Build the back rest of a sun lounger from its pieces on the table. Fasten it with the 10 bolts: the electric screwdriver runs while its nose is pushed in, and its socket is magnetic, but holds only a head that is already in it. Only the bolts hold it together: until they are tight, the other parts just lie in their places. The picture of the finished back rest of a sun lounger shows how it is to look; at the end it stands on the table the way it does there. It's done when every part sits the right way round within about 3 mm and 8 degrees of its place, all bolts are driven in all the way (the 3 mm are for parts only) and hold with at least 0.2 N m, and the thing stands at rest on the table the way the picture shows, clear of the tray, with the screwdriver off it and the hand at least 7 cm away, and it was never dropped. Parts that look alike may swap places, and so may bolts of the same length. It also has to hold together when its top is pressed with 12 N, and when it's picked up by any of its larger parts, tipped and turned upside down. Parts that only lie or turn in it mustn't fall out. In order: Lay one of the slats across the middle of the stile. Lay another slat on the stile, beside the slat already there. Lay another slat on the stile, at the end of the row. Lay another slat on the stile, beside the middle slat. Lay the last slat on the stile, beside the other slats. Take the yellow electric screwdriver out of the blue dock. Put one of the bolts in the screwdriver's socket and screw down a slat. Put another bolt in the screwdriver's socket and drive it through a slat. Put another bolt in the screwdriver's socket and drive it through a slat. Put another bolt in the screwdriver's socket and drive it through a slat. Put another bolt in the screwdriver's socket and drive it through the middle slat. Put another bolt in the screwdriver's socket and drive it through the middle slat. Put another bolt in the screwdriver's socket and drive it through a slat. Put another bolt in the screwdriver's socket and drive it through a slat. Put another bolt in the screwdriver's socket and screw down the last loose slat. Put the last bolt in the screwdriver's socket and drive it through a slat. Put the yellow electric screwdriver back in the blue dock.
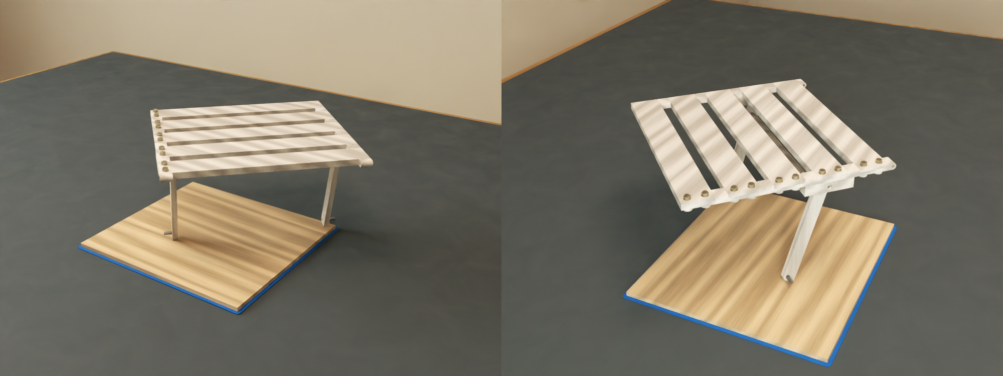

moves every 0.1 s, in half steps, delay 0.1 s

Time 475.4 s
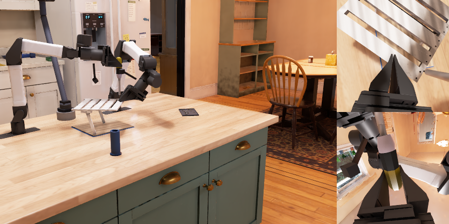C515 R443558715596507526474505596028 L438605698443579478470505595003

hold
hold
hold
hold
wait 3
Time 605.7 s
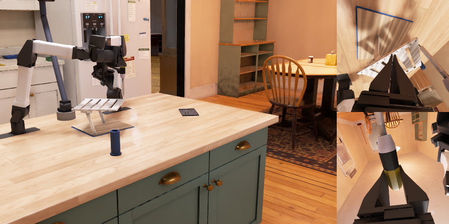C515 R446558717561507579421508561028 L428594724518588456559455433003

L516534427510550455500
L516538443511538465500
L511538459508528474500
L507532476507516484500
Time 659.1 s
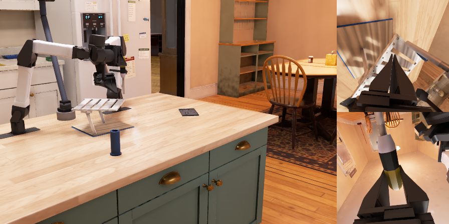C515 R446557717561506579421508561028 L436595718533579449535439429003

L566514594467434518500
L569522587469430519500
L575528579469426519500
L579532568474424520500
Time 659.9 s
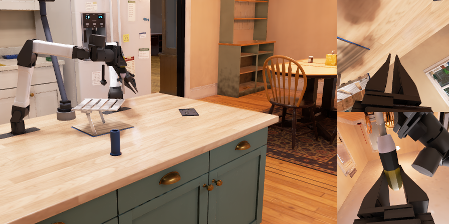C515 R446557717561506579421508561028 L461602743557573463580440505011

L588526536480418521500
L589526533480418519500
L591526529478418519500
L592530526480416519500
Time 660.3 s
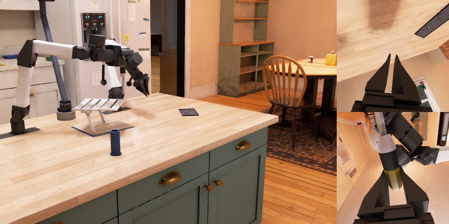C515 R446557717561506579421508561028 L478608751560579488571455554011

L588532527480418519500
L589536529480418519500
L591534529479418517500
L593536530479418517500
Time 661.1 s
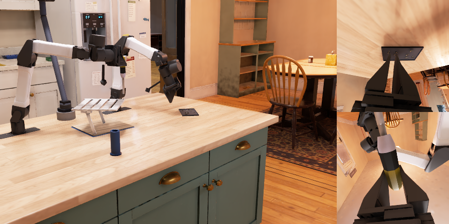C515 R446557717561506579421508561028 L506620761540590517502480598011

L582548529479418515500
L580548529478420513500
L578548528480422513500
L570544527482430512500
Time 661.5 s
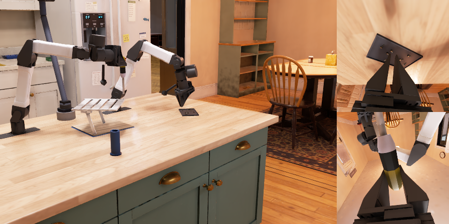C515 R446557717561506579421508561028 L521627765524595521458491590011

L556538522486444509500
L536528516492462508500
L518516508495478505500
hold
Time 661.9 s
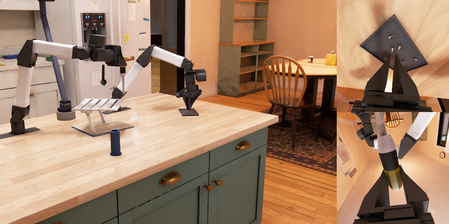C515 R446557717561506579421508561028 L529632768514597519433495574011

hold
L502506502
hold
hold
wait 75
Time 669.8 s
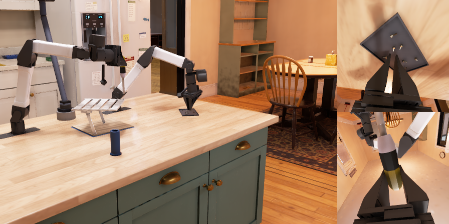C515 R446557717561506579421508561028 L530633769513597519431495572011

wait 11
L498512500498500502500
L496520499499504504500
L496528499499506504500
L494534501501506506500
L492534502
L495532503
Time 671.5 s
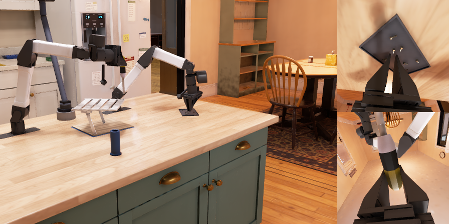C515 R446557717561506579421508561028 L530635768513597519433495574011

L497526503499502504500
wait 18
L494516499501500504500
L494518499
hold
hold
L494518499501500504489
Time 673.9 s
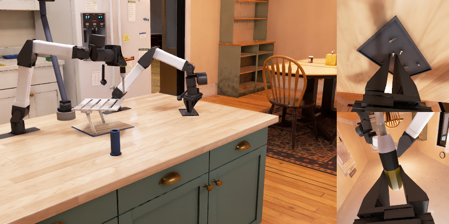C515 R446557717561506579421508561028 L530637768513597519434494575011

hold
L496516501
hold
hold
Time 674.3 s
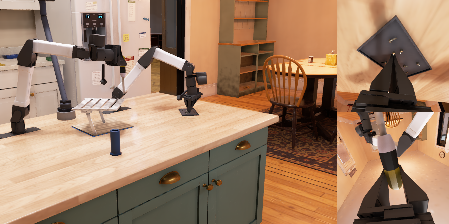C515 R446557717561506579421508561028 L530637768513597519434494575001

L500502500500500502500
L504484499500500500500
L505472497500500498500
L506466499499500496500
L506472499
hold
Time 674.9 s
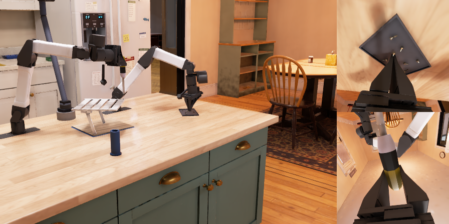C515 R446557717561506579421508561028 L530634768513597519434495575001

hold
hold
hold
L506484499
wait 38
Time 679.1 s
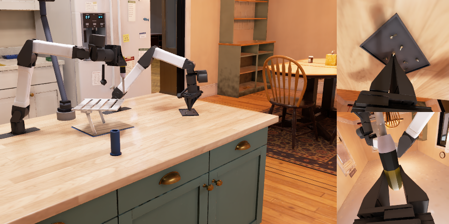C515 R446557717561506579421508561028 L530633768513597519434494575001

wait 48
R497456503 L502486498
R489452515503504485500 L486486493496500501500
R482448529504508483500 L466484485492500508500
R468446548506518482500 L439478473483500516500
R458446561508528482500 L415468460476500522500
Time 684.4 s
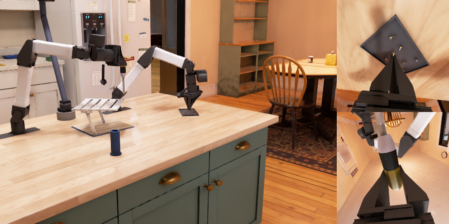C515 R446557719563506577422508563028 L529632767512598517434495575001

R452454562511534483500 L397464453473500525500
R453464554511536483500 L391462451471500527500
R461468537511530483500 L387466452470500529500
R471466525508524482500 L385468454468502532500
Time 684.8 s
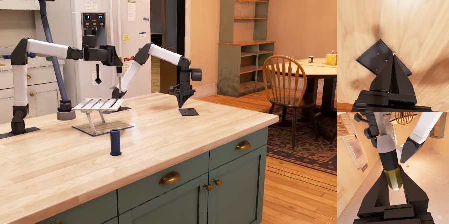C515 R440558729576505565435506576028 L514628761498600503434497575001

R481454515 L383472455468502532500
R487446507 L379472455468502530500
L377472456468502530500
L377472454468502532500
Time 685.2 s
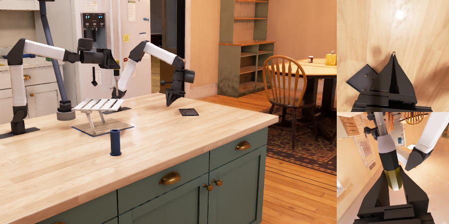C515 R437562732582506557443506582028 L495624753480597485435498576001

L379472453468502532500
L379474453468502532500
L381476455468502530500
L384478456468502530500
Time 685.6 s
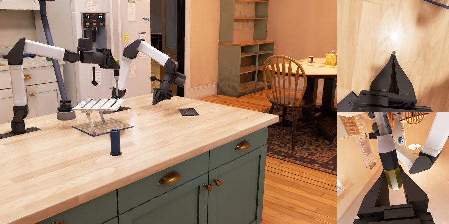C515 R437562732582506557443506582028 L475620745463587467436501576001

L386478458468502530500
L389476461468502530500
L389472461468500532500
L389468461468500532500
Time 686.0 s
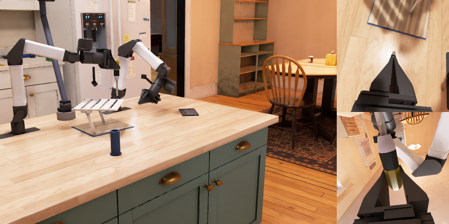C515 R437562732582506557443506582028 L453617737446569451435503576001

L392470465468500532500
L398474468470502531500
L419480477477502526500
L441484485484502518500
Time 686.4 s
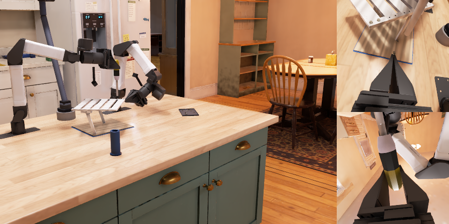C515 R437562732582506557443506582028 L437613731436550442435504576001

L465490491488500511500
hold
hold
L496496499
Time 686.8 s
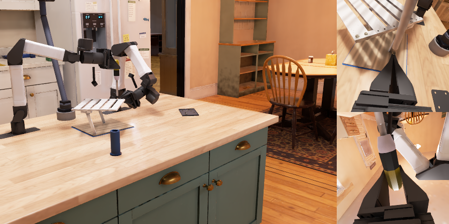C515 R437562732582506557443506582028 L430611729432540439435504576001

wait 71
L500494498
L505486497496500499500
L510480498
L512476497493498497500
L512478497
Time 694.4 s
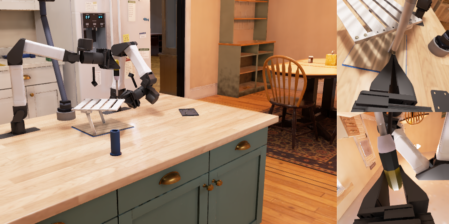C515 R437562732582506557443506582028 L431610730431540439435504576001

L510482498496496499500
R496438499 L507482496
R496446499507500484500 L503484495
R496456499505500487500 L503484495496498501500
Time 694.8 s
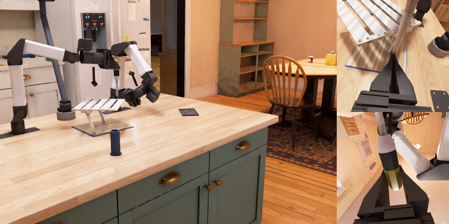C515 R437562732582506557443506582028 L431608730432540438435505575001

R500468500502496489500 L503484495
R504476499500494492500 L501484494497498503500
R506480499501492494500
R506480499501494494500
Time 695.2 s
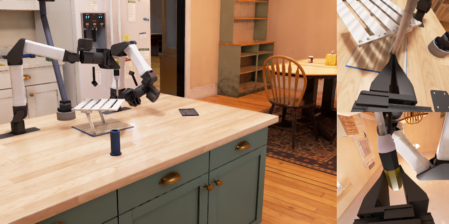C515 R437562732581506558441507581028 L431608729432540438435505576001

R500476502503498493500
R495474503505504493500
hold
R496474501
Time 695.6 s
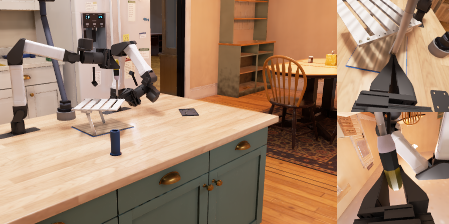C515 R436562732580506559440507580028 L431608729432540439435505576001

hold
hold
R494474501
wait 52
L499484494
R496476501503500493500 L495488495
R496478501 L490488494497498505500
